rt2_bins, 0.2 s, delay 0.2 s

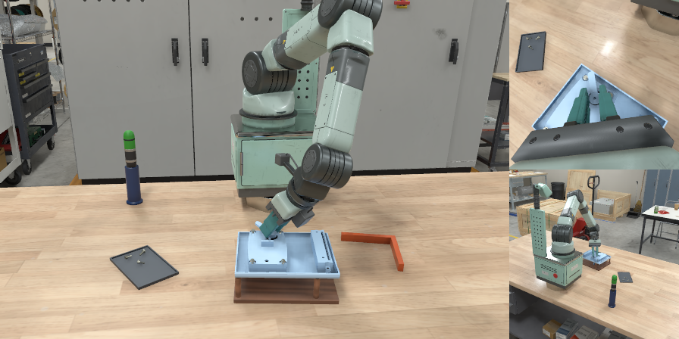R 369 -73 102, -48 -37 -80, -62 79 0, 21. Camera 1257 -218 573, -93 11 -35, 11 99 1

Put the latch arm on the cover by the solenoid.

0 128 128 127 133 123 127 255
